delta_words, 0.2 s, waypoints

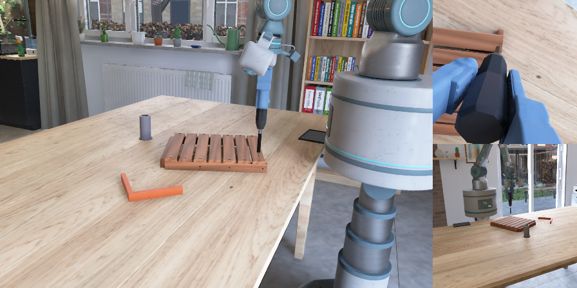R 128 201 955, -3 100 0, -19 -1 -98, 29. Base. Camera 405, 1 32 95, 100 -3 0

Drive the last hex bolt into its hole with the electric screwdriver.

R right 1 up 1 tipaway 0 close 29 B500500500
